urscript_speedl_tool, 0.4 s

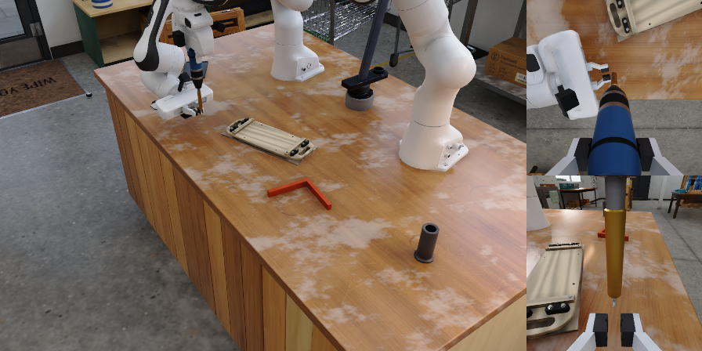R -229 821 1432, 68 15 -72, -73 0 -69, 11. L -216 621 1413, 1 100 1, 54 0 -84, 36. Camera 917, -1 60 80, 100 2 0

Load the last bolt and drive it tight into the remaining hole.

speedl(in_tool([-0.036, -0.047, -0.161, 0.32, -0.69, -0.11]), a=5) # right
rq_move(222) # right
speedl(in_tool([0.110, 0.045, -0.013, 0.00, 0.00, 0.11]), a=5) # left
rq_move(255) # left
